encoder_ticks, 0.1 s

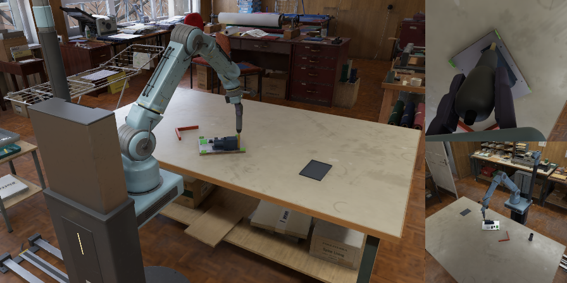R joints 16 34 11 96 -42 54 -112, 599 -126 968, 8 -24 -97, -95 -31 0, 34. Torso joints 509. Base. Camera -697 -812 1543, 75 49 -44, 53 -85 -2
2231,2440,2172,3146,1576,2663,779,34,509,0,0,2048

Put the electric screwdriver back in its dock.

2231,2433,2172,3144,1575,2672,774,20,509,0,0,2048
